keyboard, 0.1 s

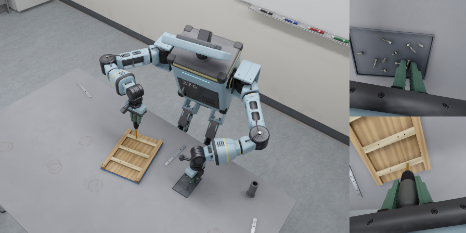R -128 1281 1259, 1 100 1, -88 0 48, 31. L 198 1437 991, 0 100 0, 68 0 74, 9. Base. Camera 2212, 5 70 71, 100 -7 0

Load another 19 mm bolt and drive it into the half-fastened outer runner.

R> x31
